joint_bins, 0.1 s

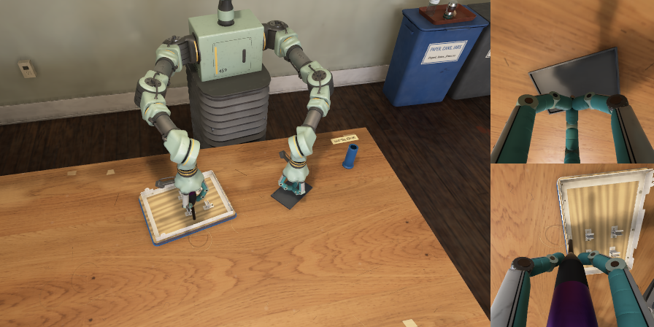R joints 102 29 -113 48 -103 105 14, 641 -323 166, -4 0 -100, -85 52 3, 24, tips 0 -22 144, 17 8 144, -17 8 144. L joints 89 9 -109 56 -105 88 151, 620 72 36, 0 0 -100, -66 75 0, 0, tips 0 8 132, 7 -4 132, -7 -4 132. Torso joints 297. Base. Camera 1419 -430 1165, -64 24 -73, 34 94 2

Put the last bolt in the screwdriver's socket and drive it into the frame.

128 128 128 128 128 128 128 16 128 128 128 128 128 128 128 128 128 128 128 128 128 128 128 128 0 128 128 128 128 128 128 128 128 128 128 128 128 128
